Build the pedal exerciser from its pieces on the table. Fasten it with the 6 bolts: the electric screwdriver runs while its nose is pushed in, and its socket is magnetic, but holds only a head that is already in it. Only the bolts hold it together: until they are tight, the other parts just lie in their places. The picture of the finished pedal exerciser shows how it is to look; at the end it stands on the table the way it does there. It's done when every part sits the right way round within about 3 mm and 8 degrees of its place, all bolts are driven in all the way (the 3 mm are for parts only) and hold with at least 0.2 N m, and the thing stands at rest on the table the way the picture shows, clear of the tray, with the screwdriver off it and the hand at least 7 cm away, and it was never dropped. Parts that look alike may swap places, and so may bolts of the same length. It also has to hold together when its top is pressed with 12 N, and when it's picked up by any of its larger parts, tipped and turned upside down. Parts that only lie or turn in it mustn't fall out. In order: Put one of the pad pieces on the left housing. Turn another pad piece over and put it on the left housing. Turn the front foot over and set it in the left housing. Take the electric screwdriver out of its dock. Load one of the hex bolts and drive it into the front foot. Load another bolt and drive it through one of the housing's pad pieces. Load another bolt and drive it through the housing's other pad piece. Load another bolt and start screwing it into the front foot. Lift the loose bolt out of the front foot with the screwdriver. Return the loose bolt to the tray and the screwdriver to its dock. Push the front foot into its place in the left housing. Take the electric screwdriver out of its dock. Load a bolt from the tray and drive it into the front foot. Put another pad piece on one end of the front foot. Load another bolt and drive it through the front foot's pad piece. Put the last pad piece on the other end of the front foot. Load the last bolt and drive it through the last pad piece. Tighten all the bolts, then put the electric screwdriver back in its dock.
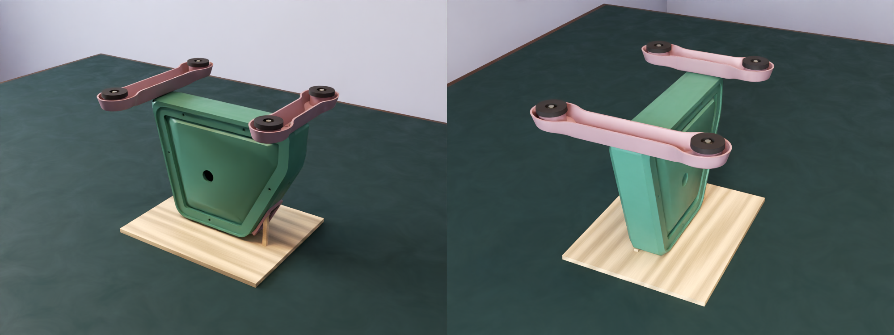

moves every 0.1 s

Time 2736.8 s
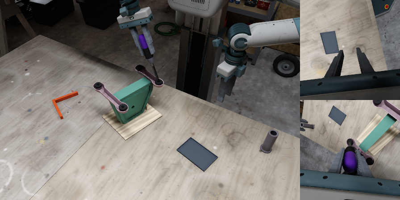C544 R500660486533592479412538527033e409597550 L574682446500600501570499572040e657594444

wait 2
R500499502
R499497502
R499494502
R498490502
R498485502501500501500
R498482502501500502500
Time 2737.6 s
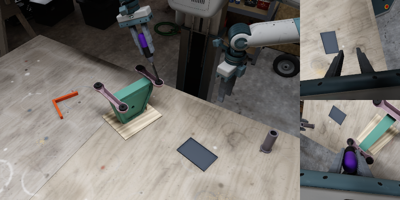C544 R500658486533592480412538528033e409596550 L574682446500600501570499572040e657594444

R499482502503500505500
R500483502505500508500
R502485502507500512500
R503487502509500516500
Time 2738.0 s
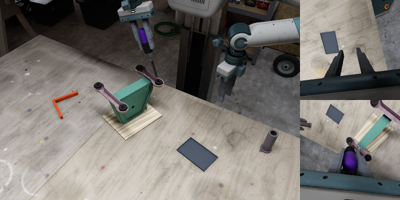C544 R500653486526595484409530529033e412590546 L574682446500600500570499572040e657594444

R504490502510500517500
R504492502510500517500
R503495502508500515500
R502497502507500513500
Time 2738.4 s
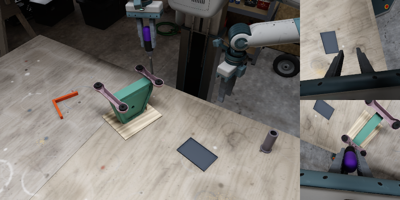C544 R501651487509600495406510531033e422581534 L574683446500600501570499572040e657594444

R501499502505500509500e520487482
R500501502503500506500
hold
hold
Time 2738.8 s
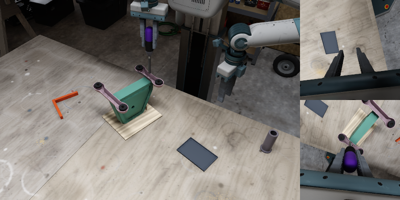C544 R501651487500600499405500531033e428577529 L574683446500600501570500572040e657595444

hold
hold
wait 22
R501500503
R502502504
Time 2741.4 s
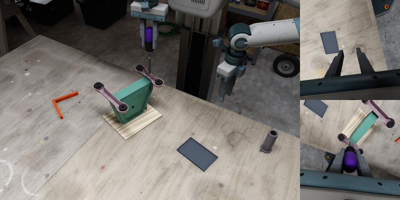C544 R501651487500600499405500531033e428577529 L574683446500600501570499572040e657595444

R502506507
R503509510
R502512511
R502515510
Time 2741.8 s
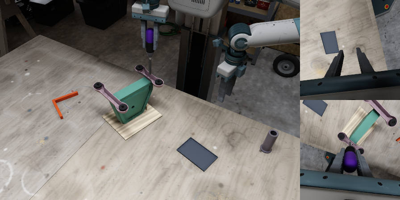C544 R502654489500600499405500531033e428579529 L574683446500600501570499572040e657595444

R501516507
R500516504
R500513502
R499510501
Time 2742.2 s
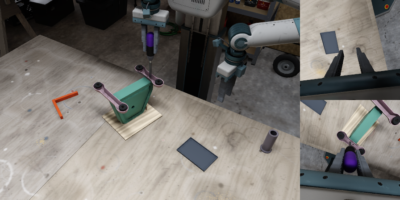C544 R502660490500600499405500531033e427582528 L574683446500600501570499572040e657595444

R499506501
hold
R500500502500500500500
hold
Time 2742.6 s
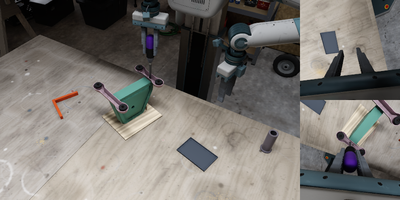C544 R502662490500600499405500531033e427583528 L574683446500600501570499572040e657595444

hold
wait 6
R499500501
R500501501
R500503501
